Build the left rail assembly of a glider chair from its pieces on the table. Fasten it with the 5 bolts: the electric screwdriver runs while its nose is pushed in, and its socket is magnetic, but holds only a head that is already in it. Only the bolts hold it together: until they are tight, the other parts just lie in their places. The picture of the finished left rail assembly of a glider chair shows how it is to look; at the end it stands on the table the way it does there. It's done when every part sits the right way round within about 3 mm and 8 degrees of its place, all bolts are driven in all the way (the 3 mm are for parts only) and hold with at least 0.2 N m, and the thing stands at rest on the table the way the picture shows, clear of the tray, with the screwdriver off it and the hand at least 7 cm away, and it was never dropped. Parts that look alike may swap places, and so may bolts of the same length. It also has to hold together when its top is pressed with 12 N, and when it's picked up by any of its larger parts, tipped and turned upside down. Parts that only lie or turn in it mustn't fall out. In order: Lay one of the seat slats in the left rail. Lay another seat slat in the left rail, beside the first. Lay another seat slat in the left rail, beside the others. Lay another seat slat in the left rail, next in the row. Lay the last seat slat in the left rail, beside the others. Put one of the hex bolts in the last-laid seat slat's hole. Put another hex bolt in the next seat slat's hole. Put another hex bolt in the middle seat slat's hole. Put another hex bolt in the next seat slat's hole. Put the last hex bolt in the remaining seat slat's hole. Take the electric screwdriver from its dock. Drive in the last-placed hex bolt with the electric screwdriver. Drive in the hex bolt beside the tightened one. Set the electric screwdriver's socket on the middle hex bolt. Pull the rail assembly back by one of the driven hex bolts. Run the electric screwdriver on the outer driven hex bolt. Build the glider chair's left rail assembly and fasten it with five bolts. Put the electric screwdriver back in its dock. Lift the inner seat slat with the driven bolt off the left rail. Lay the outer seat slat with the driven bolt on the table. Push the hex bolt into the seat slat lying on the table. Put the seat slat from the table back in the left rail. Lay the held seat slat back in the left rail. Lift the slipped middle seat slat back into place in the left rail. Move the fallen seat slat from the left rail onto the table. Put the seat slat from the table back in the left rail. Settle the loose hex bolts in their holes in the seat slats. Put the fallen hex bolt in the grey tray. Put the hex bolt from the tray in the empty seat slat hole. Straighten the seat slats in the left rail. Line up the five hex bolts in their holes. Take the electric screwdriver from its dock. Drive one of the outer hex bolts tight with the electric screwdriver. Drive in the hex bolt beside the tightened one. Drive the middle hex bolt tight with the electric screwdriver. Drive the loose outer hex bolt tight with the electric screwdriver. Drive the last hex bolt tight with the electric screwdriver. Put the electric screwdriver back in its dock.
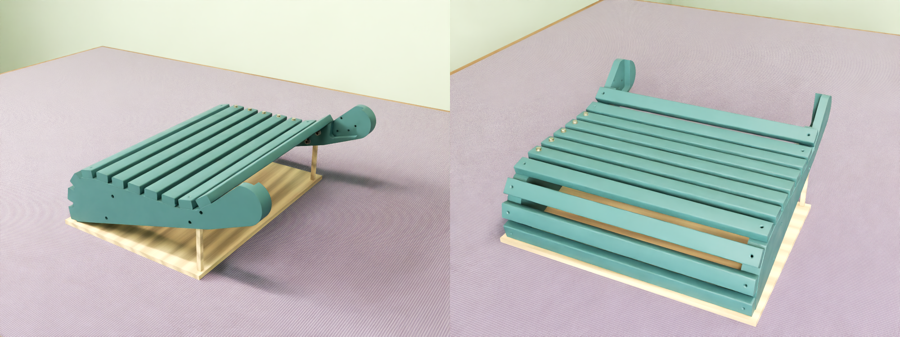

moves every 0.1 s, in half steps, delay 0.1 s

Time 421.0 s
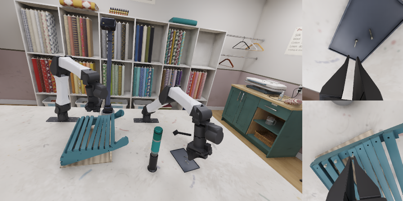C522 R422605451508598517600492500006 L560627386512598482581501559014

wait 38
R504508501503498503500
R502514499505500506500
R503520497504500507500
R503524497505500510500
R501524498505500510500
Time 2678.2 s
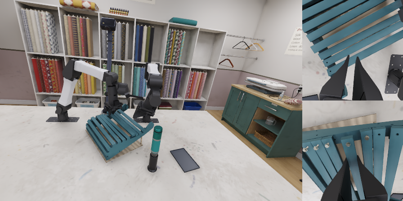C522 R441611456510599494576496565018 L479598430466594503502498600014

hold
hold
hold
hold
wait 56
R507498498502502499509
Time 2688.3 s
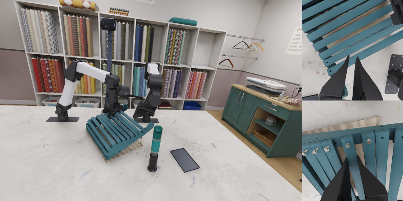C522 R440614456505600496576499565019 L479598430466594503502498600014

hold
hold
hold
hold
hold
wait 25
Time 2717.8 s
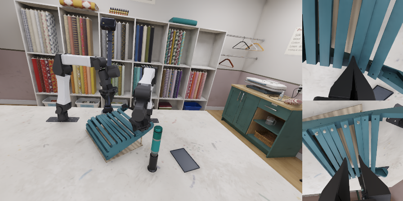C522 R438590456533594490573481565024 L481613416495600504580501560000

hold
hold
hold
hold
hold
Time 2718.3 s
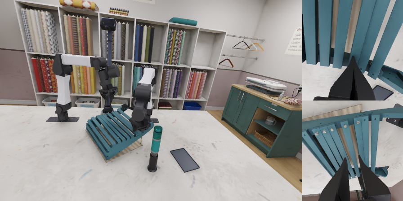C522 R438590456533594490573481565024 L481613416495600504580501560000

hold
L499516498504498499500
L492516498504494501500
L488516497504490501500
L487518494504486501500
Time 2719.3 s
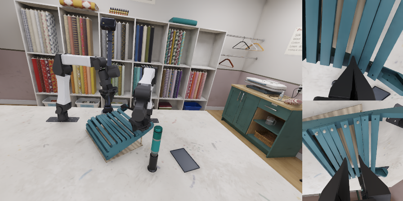C522 R438590456533594490573481565024 L481613416495600504576501565000

hold
R504486501
hold
hold
hold
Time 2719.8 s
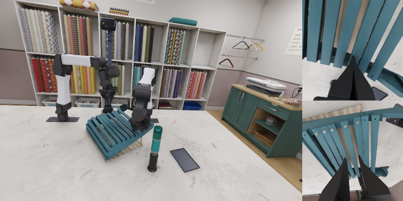C522 R438590456533594490573481565024 L480613416495600504574501568000

hold
hold
hold
hold
hold
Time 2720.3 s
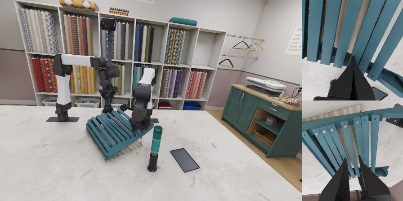C522 R438590456533594490573481565024 L480613416495600504573501568000

hold
hold
hold
hold
hold
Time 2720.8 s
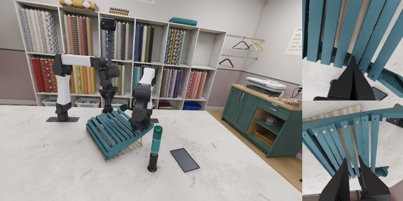C522 R438590456533594490573481565024 L480613416495600504573501568000

hold
hold
hold
hold
hold
hold
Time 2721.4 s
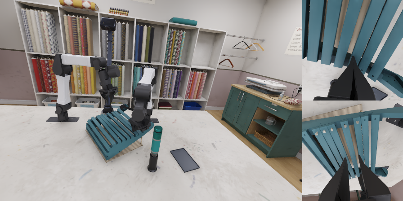C522 R438590456533594490573481565024 L480613416495600504573501568000

hold
hold
hold
hold
hold
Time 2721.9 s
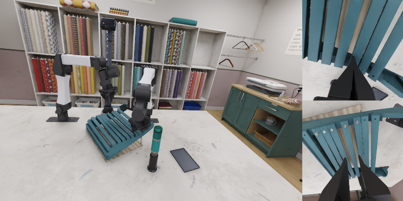C522 R438590456533594490573481565024 L480613415494600504573501568000

hold
hold
hold
hold
hold
hold
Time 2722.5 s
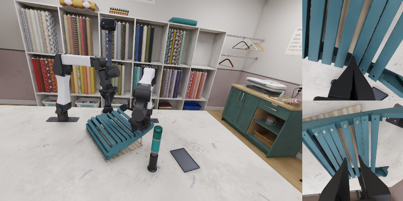C522 R438590456533594490573481565024 L480613415494600504573502568000

hold
hold
hold
hold
hold
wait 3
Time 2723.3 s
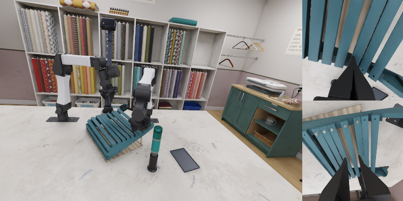C522 R438590456533594490573481565024 L480613415494600504573502568000

hold
hold
hold
hold
hold
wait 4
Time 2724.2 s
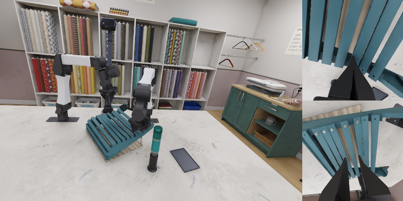C522 R438590456533594490573481565024 L480613415494600504573502568000

hold
hold
hold
hold
L492518500504498501500
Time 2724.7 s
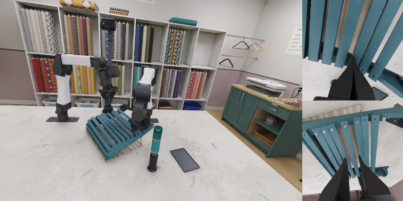C522 R438590456533594490573481565024 L480613415494600504573502568000

L491518502506496500500
L492518500506494502500
L490518499506492502500
L488520497504490501500
L487520494504490501500
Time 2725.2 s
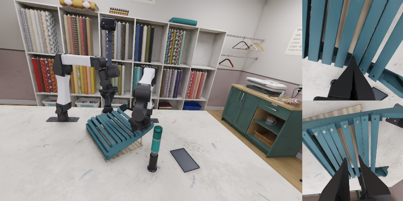C522 R438590456533594490573481565024 L480613415494600504573502569000

L487520494504490501500
hold
hold
hold
hold
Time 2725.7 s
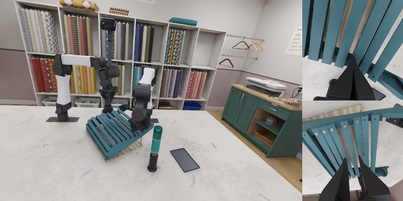C522 R438590456533594490573481565024 L480613415494600504570501571000

hold
hold
hold
hold
hold
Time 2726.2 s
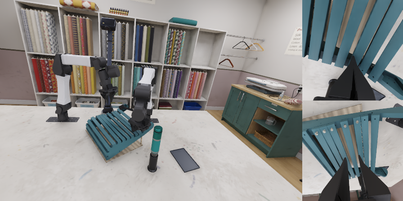C522 R438590456533594490573481565024 L480613415494600504570501572000

hold
hold
hold
hold
hold
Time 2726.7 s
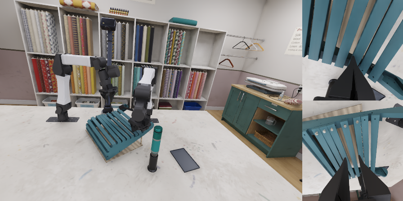C522 R438590456533594490573481565024 L480613415494600504570501572000

hold
hold
hold
hold
hold
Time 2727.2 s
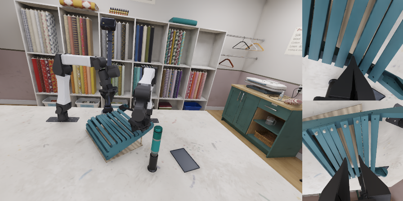C522 R438590456533594490573481565024 L480613415494600504570501572000

hold
hold
hold
hold
hold
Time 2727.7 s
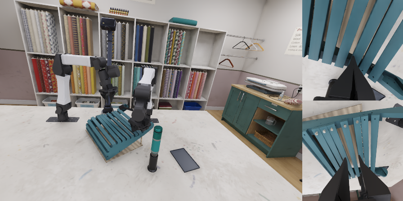C522 R438590456533594490573481565024 L480613415494600504570501572000

hold
hold
hold
hold
hold
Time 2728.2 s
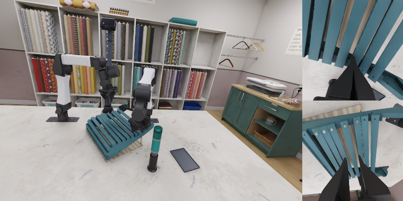C522 R438590456533594490573481565024 L480613415494600504570501572000

hold
hold
hold
hold
hold
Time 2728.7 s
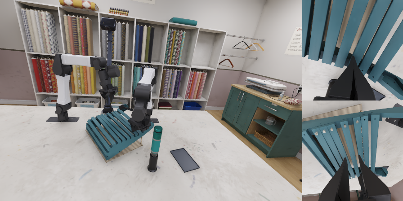C522 R438590456533594490573481565024 L480613415494600504570501572000

hold
hold
hold
hold
hold
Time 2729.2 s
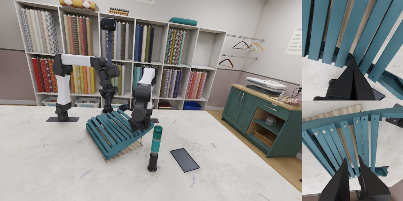C522 R438590456533594490573481565024 L480613415494600504570501572000

hold
hold
hold
hold
L490516497
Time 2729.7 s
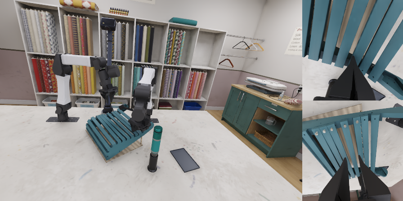C522 R438590456533594490573481565024 L480613415494600504570501572000

L490516497504496501500
L489518495
L487520494504494501500
L488522492
L488522492502492501500
